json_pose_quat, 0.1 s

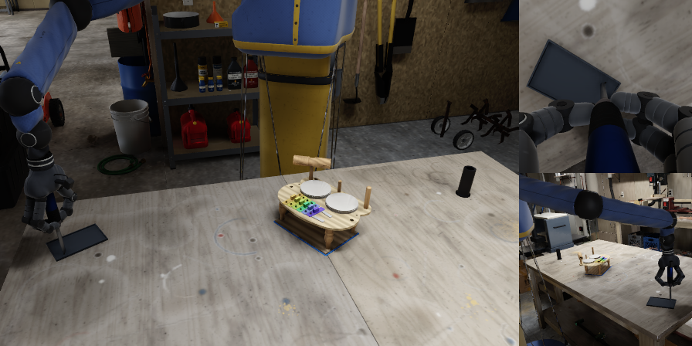R 907 -445 103, 5 -1 -100, 99 -9 5, 11, tips 0 -20 157, 15 14 159, -15 14 159. Base. Camera 1640 344 793, -83 -24 -50, -28 96 0
{"arm": {"position": [0.907, -0.445, 0.103], "rotation": [0.022, 0.738, 0.674, 0.014], "gripper": 0.011, "thumb": [0.000, -0.020, 0.157], "index": [0.015, 0.014, 0.159], "middle": [-0.015, 0.014, 0.159]}, "base": [0.000, 0.000, 0.000]}

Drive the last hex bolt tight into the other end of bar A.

{"arm": {"position": [0.917, -0.444, 0.104], "rotation": [0.021, 0.767, 0.641, 0.013], "gripper": 0.001, "thumb": [0.000, -0.005, 0.148], "index": [0.015, 0.001, 0.151], "middle": [-0.015, 0.003, 0.154]}}
